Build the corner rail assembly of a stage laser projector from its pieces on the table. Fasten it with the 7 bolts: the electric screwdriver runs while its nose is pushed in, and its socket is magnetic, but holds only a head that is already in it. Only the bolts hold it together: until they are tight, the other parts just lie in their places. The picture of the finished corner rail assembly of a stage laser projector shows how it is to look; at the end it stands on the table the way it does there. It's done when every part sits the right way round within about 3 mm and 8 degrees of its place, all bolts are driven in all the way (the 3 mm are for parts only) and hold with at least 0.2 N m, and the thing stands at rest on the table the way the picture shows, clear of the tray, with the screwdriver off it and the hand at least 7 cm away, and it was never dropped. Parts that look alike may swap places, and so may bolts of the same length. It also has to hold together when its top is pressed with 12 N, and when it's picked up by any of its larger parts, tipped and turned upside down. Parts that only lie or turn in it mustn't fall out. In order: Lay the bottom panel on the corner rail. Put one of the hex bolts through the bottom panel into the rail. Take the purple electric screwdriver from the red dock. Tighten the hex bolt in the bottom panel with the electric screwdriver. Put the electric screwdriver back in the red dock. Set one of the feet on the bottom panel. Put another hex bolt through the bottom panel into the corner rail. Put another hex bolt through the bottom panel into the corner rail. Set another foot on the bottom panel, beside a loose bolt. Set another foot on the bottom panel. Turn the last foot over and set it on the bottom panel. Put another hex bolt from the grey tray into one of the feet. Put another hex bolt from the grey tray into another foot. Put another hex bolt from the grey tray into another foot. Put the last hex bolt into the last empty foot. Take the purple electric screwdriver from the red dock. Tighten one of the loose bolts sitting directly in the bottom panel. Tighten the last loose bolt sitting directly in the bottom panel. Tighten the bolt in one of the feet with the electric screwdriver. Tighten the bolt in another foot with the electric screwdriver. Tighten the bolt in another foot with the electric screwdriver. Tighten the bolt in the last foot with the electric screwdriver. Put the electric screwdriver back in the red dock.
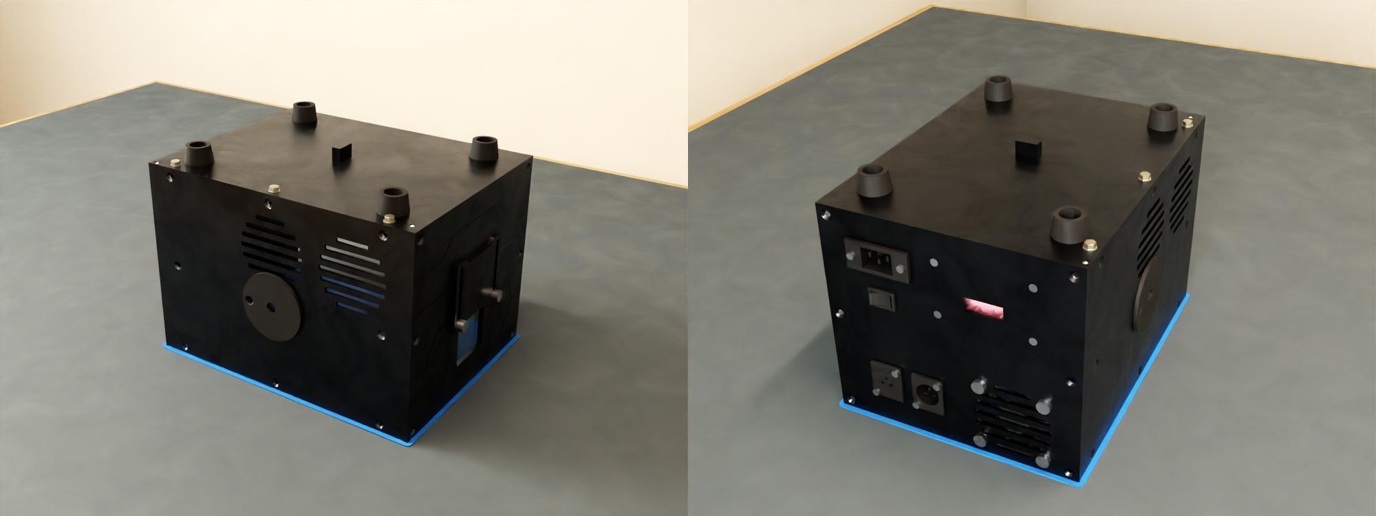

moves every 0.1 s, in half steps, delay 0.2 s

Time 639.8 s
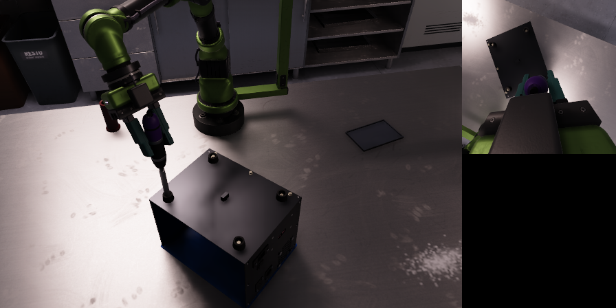C543 R460620387534586462425500434035e476579478

R504500503
R502500504
hold
R500500500
R499498498
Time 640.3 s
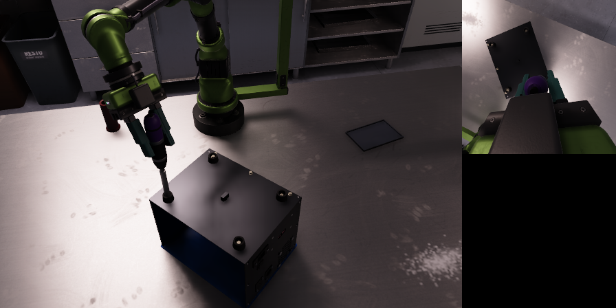C543 R460621387533586462425499434035e476579478

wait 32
R500502500
R500504500
R500506500
hold
R502506499
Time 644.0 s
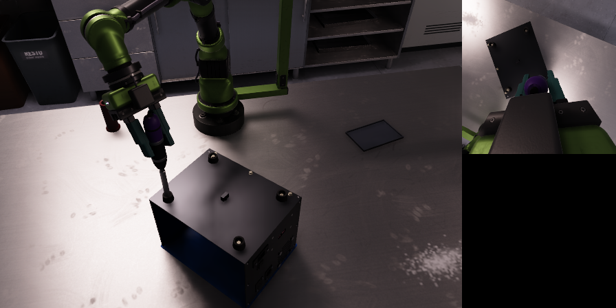C543 R460621387533586462425500434035e476579478

hold
R502508499
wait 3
R500508500
hold
R499508498
R501510497
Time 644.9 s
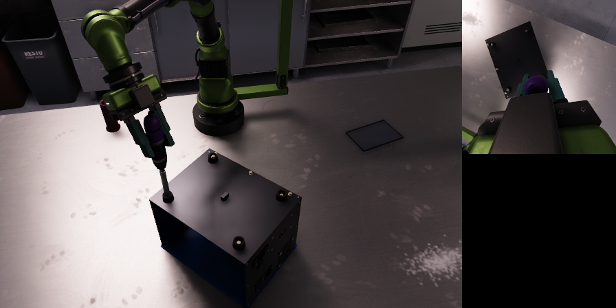C543 R460621387533586462425500434035e476579478

hold
hold
R502510499
hold
hold
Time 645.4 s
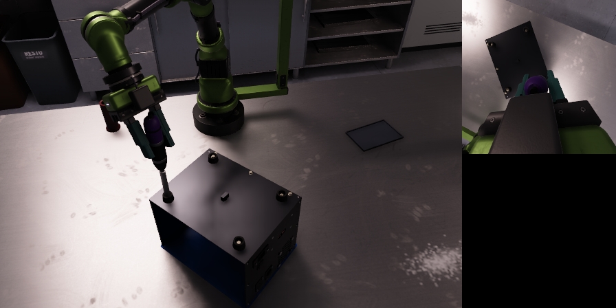C543 R460621387533587462425500434035e476579478

hold
R501510497
hold
R500510500
hold
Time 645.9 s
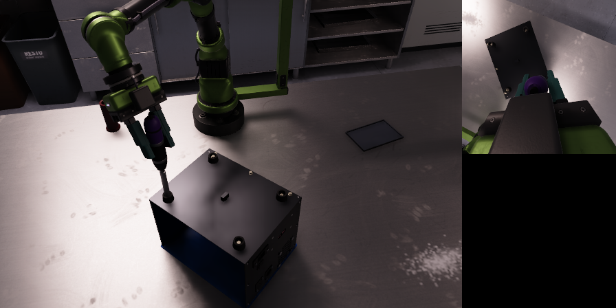C543 R460622387533587462425500434035e476579478

R502510499
hold
hold
hold
hold
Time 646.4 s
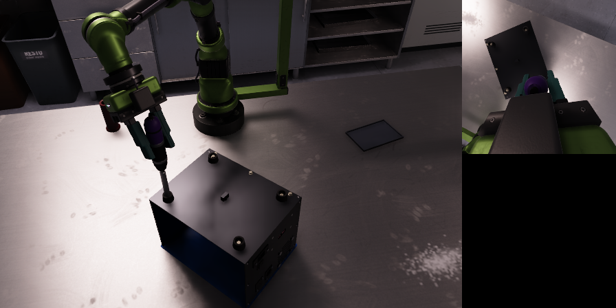C543 R460622387533586462425500434035e476579478

hold
hold
hold
hold
hold
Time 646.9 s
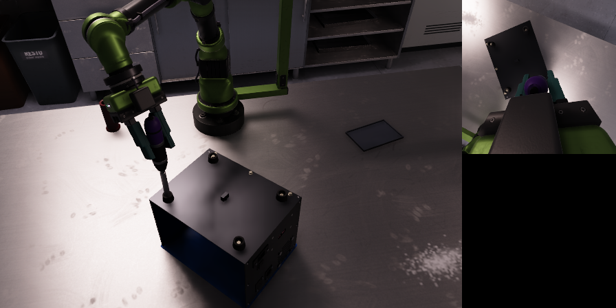C543 R460622387533587462425500434035e476579478

hold
hold
hold
hold
hold
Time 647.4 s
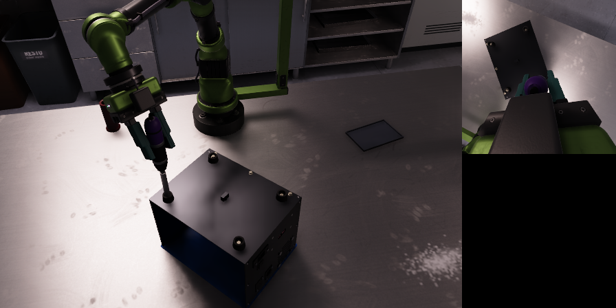C543 R460622387533587462425500434035e476579478

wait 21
R500504500
R500502500
R500502500
hold
R500506500
R500510500
R499510498
hold
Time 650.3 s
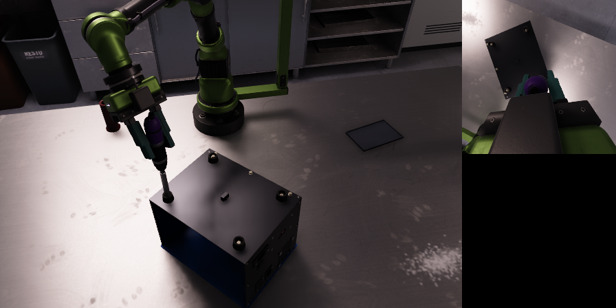C543 R460622387533586462425500434035e476579478

R502510499
hold
hold
hold
hold
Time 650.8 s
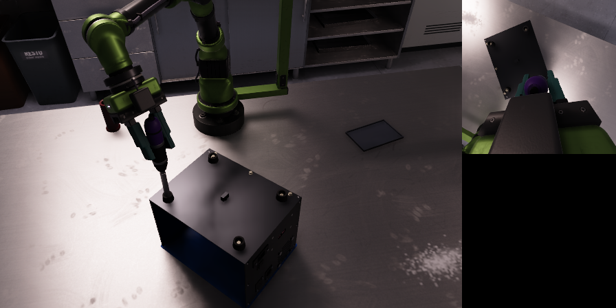C543 R460623387533586462425500433035e476579478

hold
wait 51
R500506500
R501504497
R501500497
R502494499
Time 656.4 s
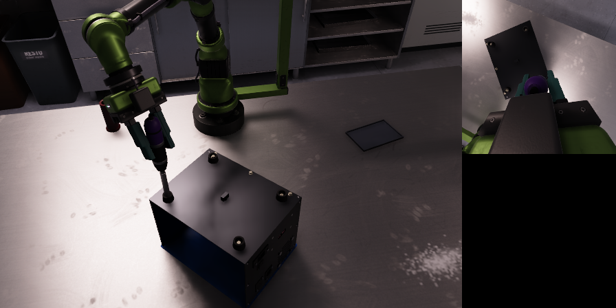C543 R460622387533586462425500434035e476579478

R502484499
R501468502
R506456508499494498500
R521450521500482500500
R538456537500468500500
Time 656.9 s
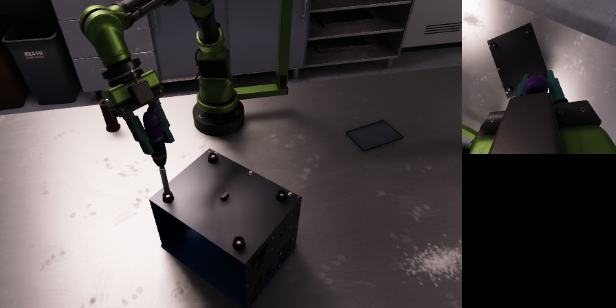C543 R460618387534586463425500434035e476579478

R553474552500456500500
R563490563500448500500
R565500568500444500500
R563508567502444499500
R557520561502448499500
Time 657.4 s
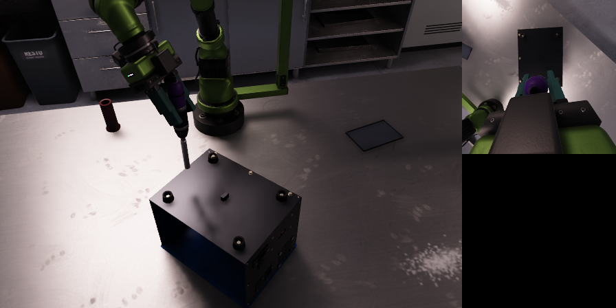C543 R473610400545586477454500411035e476577483

R543526546502462499500
R521526523500482500500
R505518506500494500500
R500508500
R500502500
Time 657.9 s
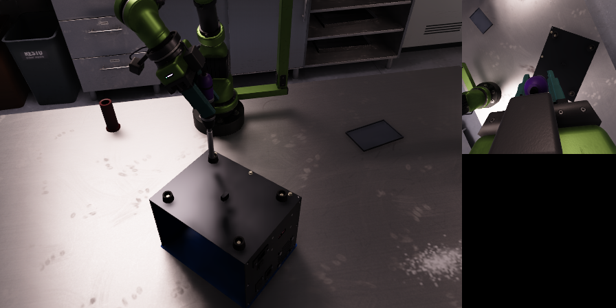C543 R484616412550586493486500401035e478574490

hold
hold
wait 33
R499500503
R500500509
R500502518
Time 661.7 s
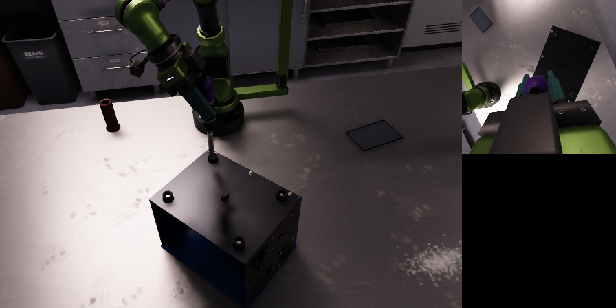C543 R484617412550586493486500401035e478574490

R502504526
R501506524
R500508513
R500510504
R499508503
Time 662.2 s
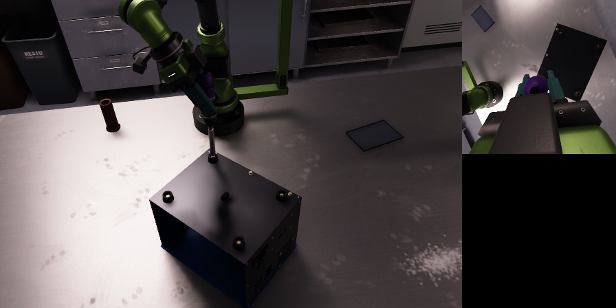C543 R484618417550586493486500401034e478573495

R501506502
R500504500
R500504500
R498506501
R498508501
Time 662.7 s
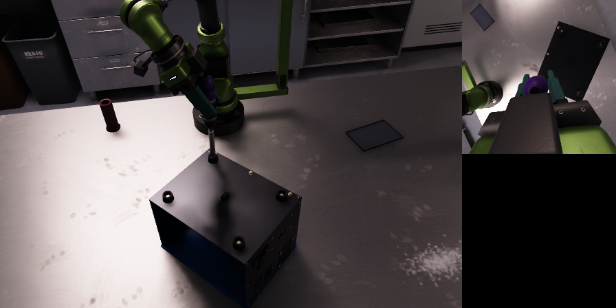C543 R484620417550587493486500401034e478573495

hold
R500508500
hold
R500506500
R497504499
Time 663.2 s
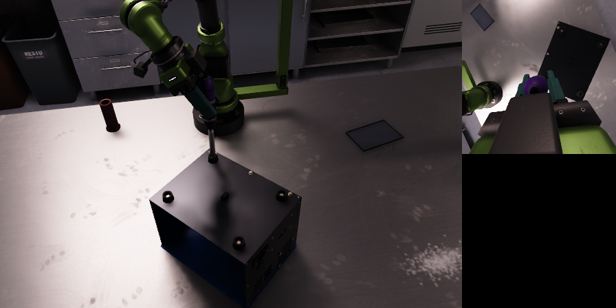C543 R484620417550586493486500401034e478573496

R500500500
R500500500
R500498500
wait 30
R500502500
R500506500
R500508500
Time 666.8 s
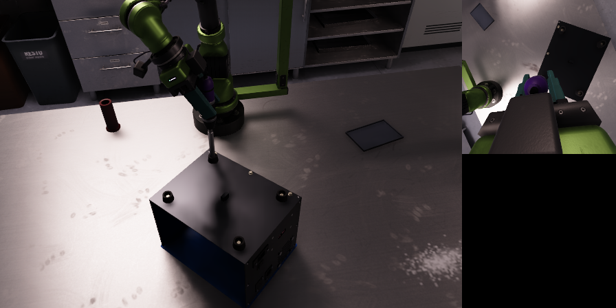C543 R484621417550586493486500401034e478573495

hold
hold
R500508500
hold
hold
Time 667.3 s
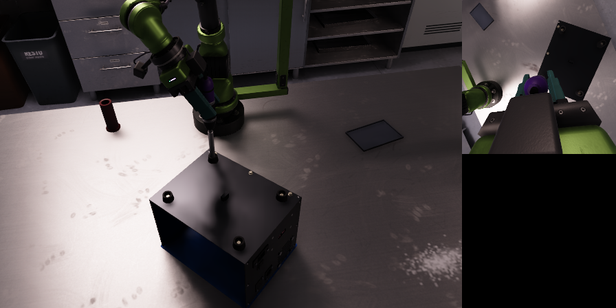C543 R484621417550586493486500401034e478573495

hold
R500508500
hold
R500508500
hold
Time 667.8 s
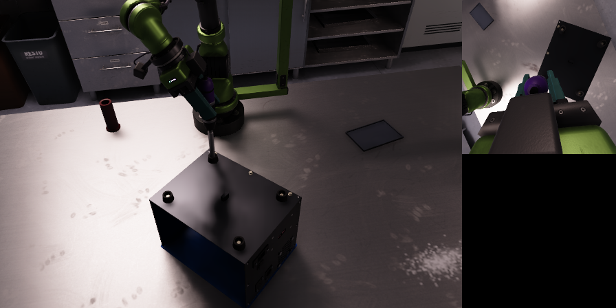C543 R484621417550586493486500401034e478573496

R500508500
hold
R500508500
R500510500
hold
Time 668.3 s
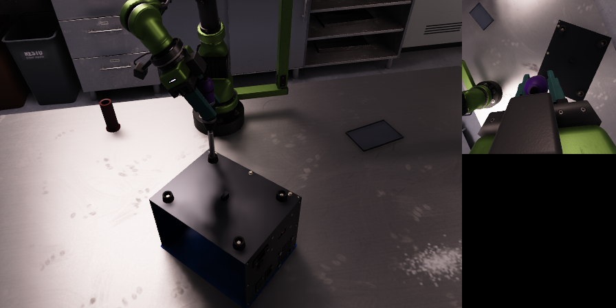C543 R484622417550586493486500401034e478573496

hold
R500510500
hold
hold
R502508499
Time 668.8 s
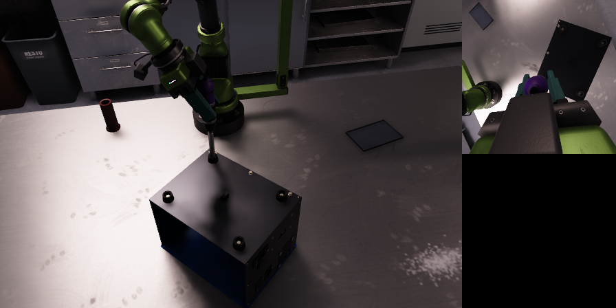C543 R484622417550586493486500401034e478573496

hold
R502510499
hold
hold
R500508500
